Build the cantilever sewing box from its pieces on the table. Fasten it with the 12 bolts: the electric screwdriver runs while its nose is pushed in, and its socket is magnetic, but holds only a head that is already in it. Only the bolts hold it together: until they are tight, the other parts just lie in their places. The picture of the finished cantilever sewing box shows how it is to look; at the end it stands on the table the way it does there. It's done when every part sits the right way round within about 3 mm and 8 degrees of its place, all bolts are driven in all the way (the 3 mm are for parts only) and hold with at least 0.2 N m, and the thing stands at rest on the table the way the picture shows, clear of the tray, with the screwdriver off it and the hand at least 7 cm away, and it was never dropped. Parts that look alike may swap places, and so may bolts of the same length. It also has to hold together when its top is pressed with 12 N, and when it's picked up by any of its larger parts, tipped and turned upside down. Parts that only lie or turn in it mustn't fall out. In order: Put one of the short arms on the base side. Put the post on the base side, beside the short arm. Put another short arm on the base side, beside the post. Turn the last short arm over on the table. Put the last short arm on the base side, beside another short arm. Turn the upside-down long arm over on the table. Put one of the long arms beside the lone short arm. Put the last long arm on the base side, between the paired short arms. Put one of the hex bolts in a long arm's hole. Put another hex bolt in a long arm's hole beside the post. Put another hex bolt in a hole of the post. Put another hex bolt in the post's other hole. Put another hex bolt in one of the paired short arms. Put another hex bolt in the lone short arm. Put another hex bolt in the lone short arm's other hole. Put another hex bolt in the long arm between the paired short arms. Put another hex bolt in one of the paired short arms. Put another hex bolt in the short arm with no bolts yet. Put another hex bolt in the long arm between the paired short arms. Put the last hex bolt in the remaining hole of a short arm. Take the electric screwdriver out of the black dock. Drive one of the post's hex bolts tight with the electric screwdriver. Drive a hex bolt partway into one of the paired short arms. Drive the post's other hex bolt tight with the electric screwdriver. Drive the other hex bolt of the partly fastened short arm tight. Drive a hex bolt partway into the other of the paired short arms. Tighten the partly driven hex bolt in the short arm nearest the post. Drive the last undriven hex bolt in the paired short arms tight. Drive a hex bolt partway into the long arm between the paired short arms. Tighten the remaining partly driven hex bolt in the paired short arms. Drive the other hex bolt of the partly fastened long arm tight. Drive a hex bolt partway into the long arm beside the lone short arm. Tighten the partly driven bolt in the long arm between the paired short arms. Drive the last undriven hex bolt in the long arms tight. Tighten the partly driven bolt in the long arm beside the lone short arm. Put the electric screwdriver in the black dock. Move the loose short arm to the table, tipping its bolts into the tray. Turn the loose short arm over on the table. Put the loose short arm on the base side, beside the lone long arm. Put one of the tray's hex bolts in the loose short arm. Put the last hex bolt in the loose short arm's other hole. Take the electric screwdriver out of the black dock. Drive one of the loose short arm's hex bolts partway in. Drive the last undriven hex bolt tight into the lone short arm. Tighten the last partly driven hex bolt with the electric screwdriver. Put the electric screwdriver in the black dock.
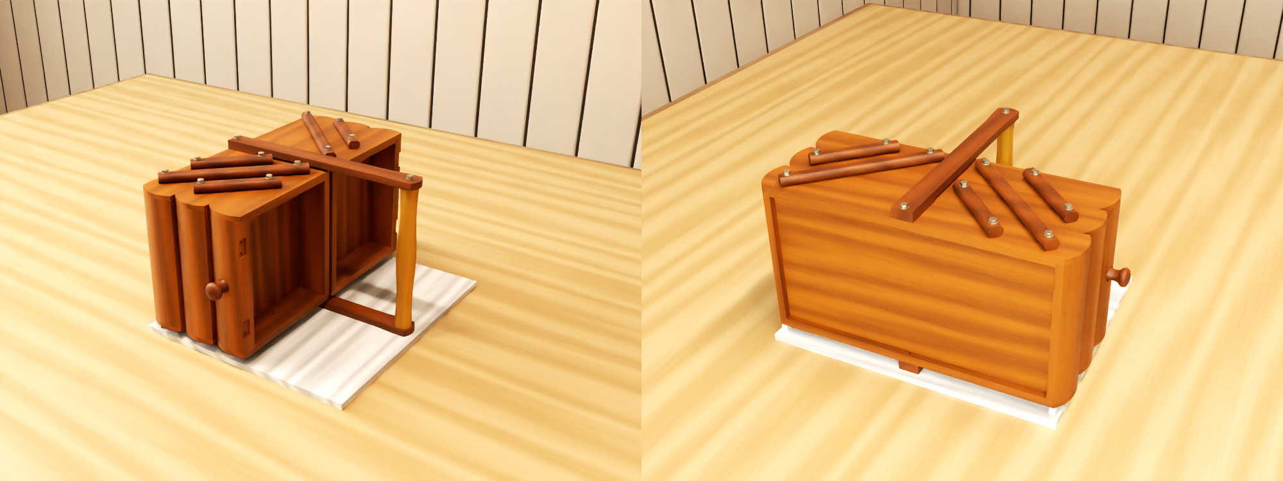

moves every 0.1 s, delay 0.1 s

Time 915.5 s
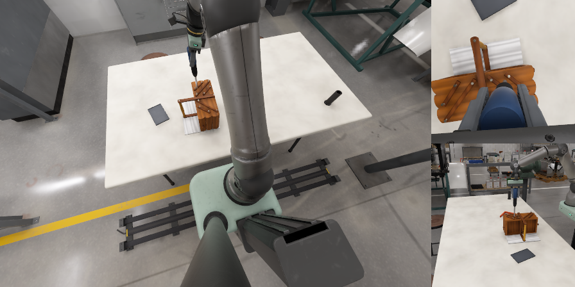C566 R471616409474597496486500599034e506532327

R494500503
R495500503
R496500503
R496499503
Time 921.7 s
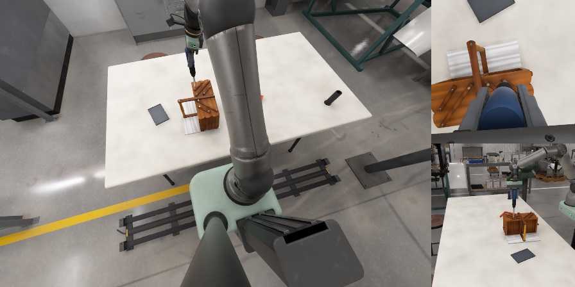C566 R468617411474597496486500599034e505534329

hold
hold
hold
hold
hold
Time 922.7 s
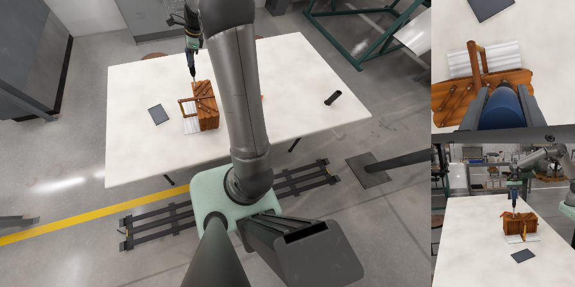C566 R468617411474597496486500599034e505534329

hold
hold
hold
hold
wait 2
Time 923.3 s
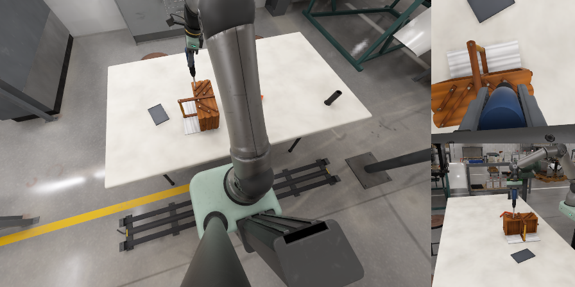C566 R468617411474597496486500599034e505534329

hold
hold
hold
hold
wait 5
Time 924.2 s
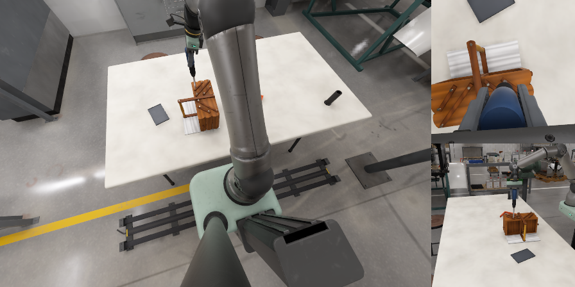C566 R468617411474597496486500599034e505534329

hold
hold
hold
hold
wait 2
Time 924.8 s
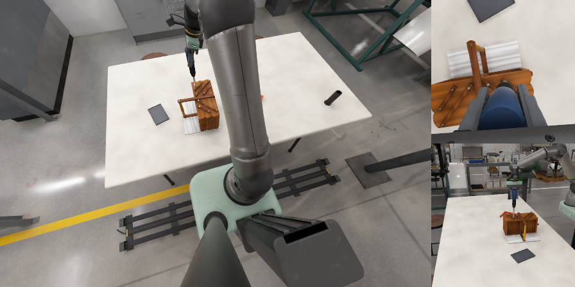C566 R468617411474597496486500599034e505534329

hold
hold
hold
hold
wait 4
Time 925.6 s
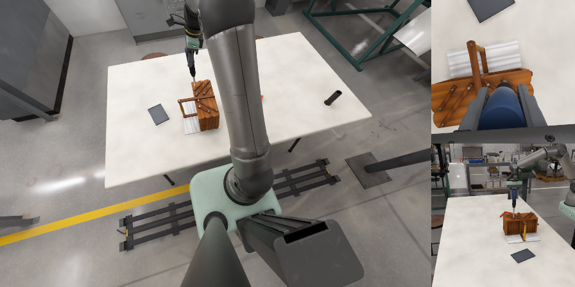C566 R468617411474597496486500599034e505534329

hold
hold
hold
hold
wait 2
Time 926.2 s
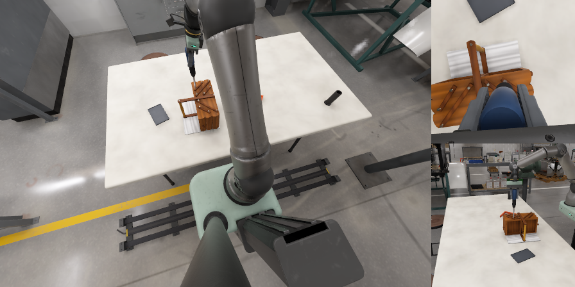C566 R468617411474597496486500599034e505534329

hold
hold
hold
hold
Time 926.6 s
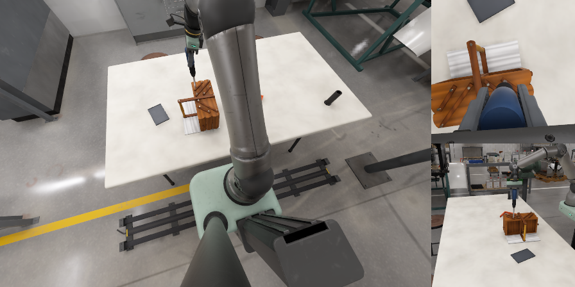C566 R468617411474597496486500599034e505534329

hold
hold
hold
R500500500
R500503500
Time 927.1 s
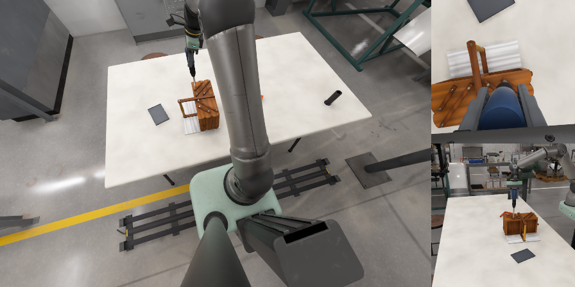C566 R468617411474597496486500599034e505534329

R501505500
R501507500
hold
R500504500
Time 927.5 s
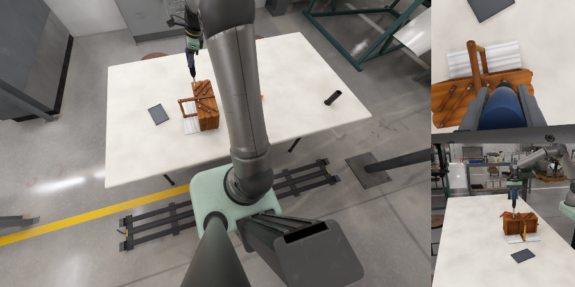C566 R468618411474596496486500599034e505534329

R500504500
R500505500
hold
hold
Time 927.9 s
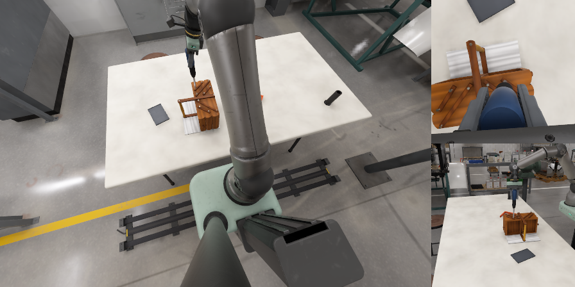C566 R468618411474597496486500599034e505534329

R500505500
hold
hold
R500505500
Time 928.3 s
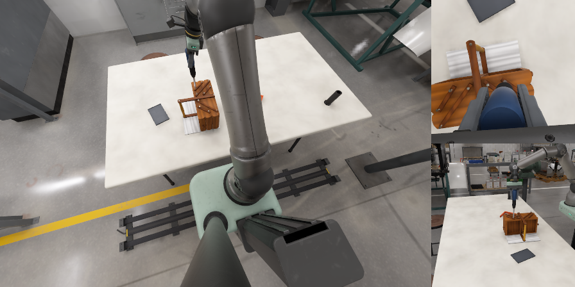C566 R468619411474597496486500599034e505534330

hold
R500505500
hold
R500505500
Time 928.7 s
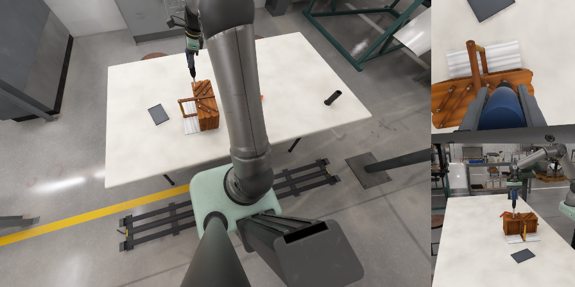C566 R468619411474597496486500599034e505534330

hold
R500505500
hold
hold
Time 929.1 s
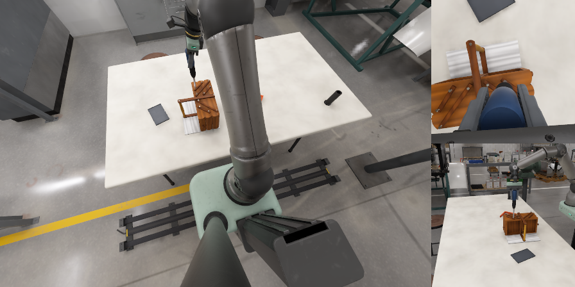C566 R468619411474597496486500599034e505534330

hold
hold
hold
hold
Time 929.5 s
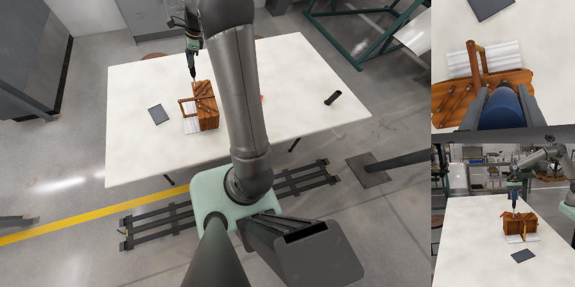C566 R468619411474597496486500599034e505534330

hold
hold
hold
hold
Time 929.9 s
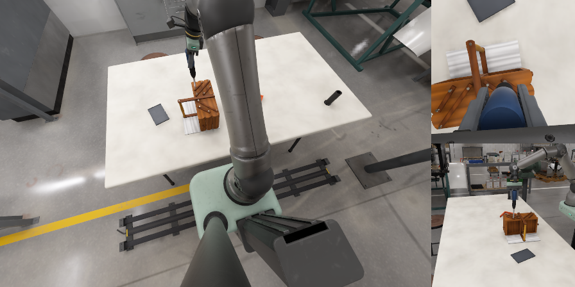C566 R468619411474597496486500599034e505534330

hold
hold
hold
hold
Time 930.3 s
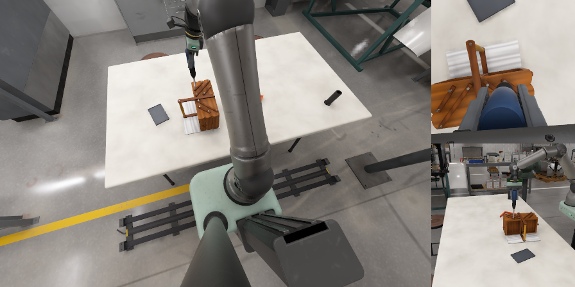C566 R468619411474597496486500599034e505534330

hold
hold
hold
hold
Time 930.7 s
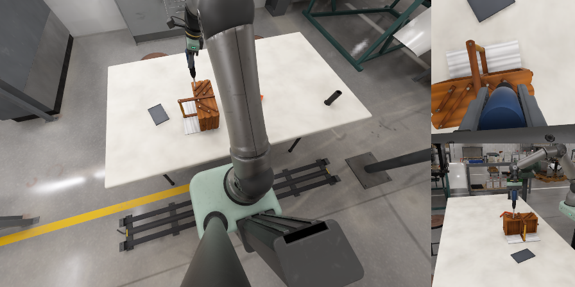C566 R468619411474597496486500599034e505534330

hold
hold
hold
hold
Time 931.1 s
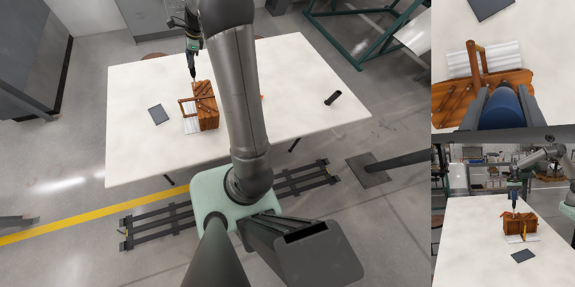C566 R468619411474597496486500599034e505534330

hold
R500504500
hold
R500504500
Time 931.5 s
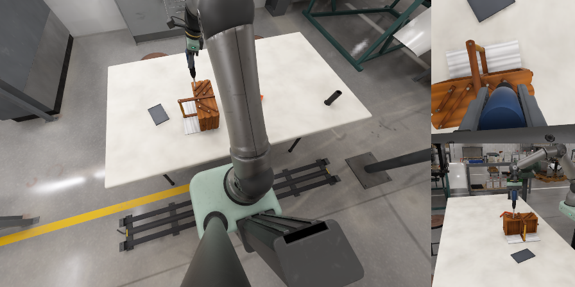C566 R468619411474597496486500599034e505535330

R500504500
hold
R500504500
R500505500
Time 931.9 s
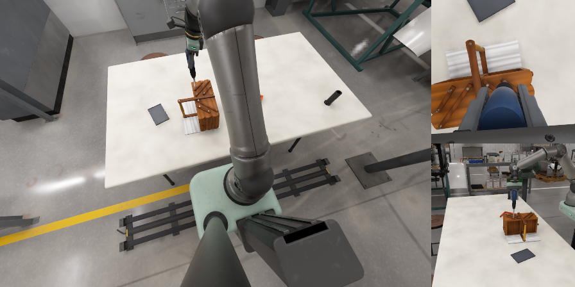C566 R468620411474597496486500599034e505535330

hold
R500504500500501500500
hold
R500504500
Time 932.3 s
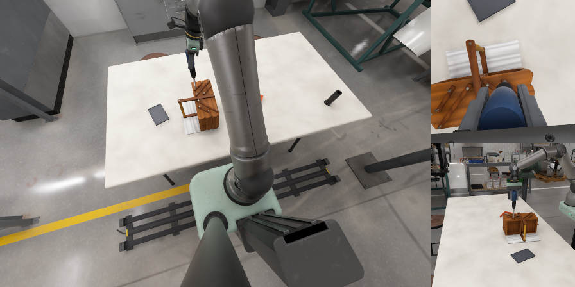C566 R468620411474596496486500599034e505535330

R500505500
hold
hold
hold
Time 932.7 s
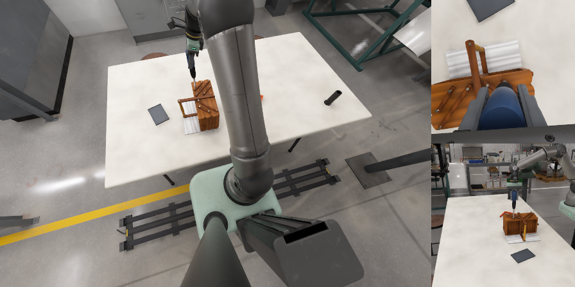C566 R468620411474596496486500599034e505535330

hold
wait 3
R500505500
hold
hold
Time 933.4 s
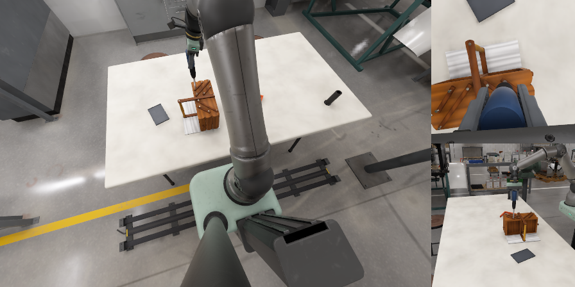C566 R468620411474596496486500599034e505535330

hold
hold
hold
hold
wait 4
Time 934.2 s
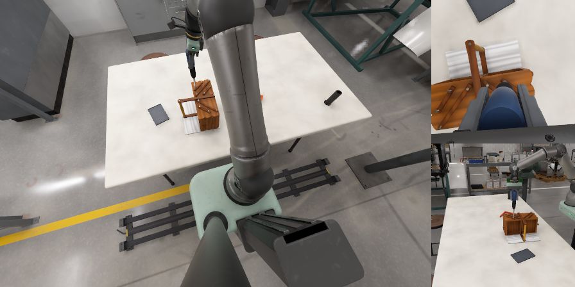C566 R468620411474596496486500599034e505535330

hold
hold
hold
hold
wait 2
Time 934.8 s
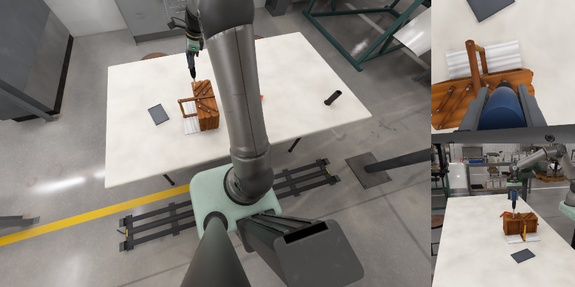C566 R468620411474596496486500599034e505535330

hold
hold
hold
hold
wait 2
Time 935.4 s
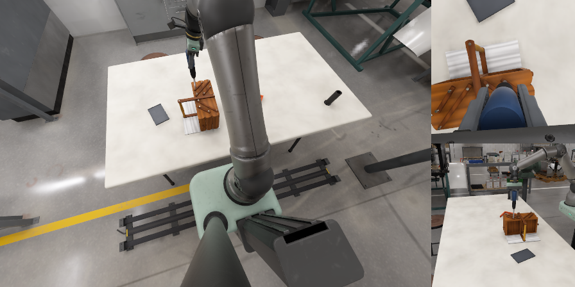C566 R468620411474596496486500599034e505535330

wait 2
R500504500500499500500
R500503500500497500500
R500501499500496500500
R499500499500494499500
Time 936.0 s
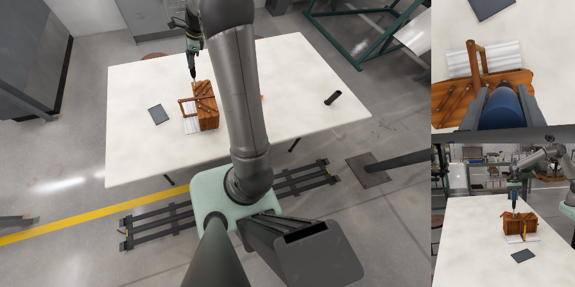C566 R468620411474596495483500599034e505535330

R499500499500492499500
R500500500500494500500
R500499500500497500500
R500497500
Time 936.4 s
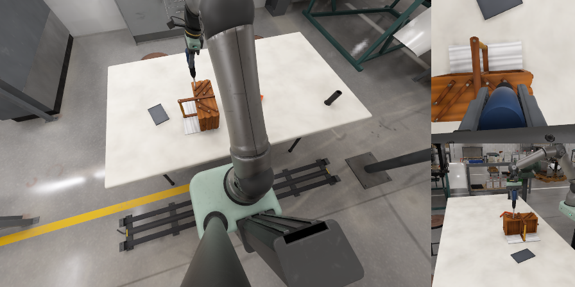C566 R468619411475596493475501597034e505535331

R500495500
R500494500
R500494500
hold
